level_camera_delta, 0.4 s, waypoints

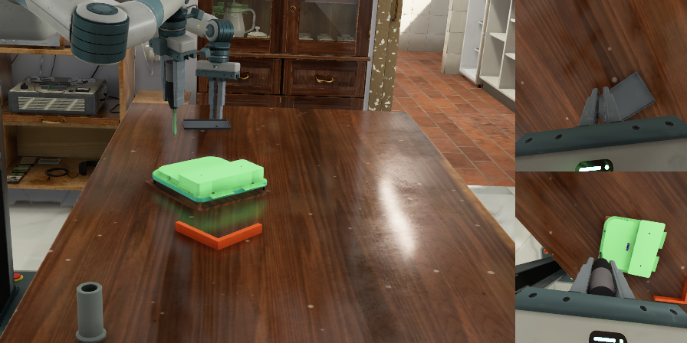R -187 437 1752, 1 99 17, 66 12 -74, 35. L -104 603 2226, -1 99 -13, -95 3 32, 11. Base. Camera 654, 1 33 94, 100 -4 0

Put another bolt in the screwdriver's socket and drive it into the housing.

R491545419481500501490 L508511534514504498500 B500500500
